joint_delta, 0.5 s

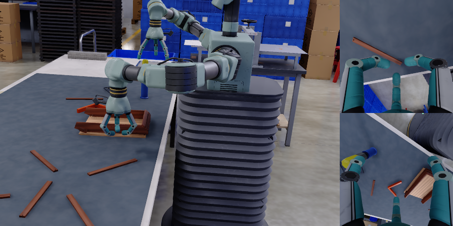R joints 112 61 -85 123 -115 130 108, 372 -289 268, 0 0 -100, 0 100 0, 142, tips 0 -82 147, 71 41 147, -71 41 147. L joints 102 69 -107 113 -119 99 -61, 422 379 102, 0 -1 -100, 27 -96 1, 33, tips 0 28 135, 20 -12 130, -20 -11 130. Torso joints 286. Base. Camera 162 1674 652, 5 -94 -33, -100 -8 5

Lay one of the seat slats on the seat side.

R500500500499500500499500 L531570456464499500074506t500500498i504498503m496497503
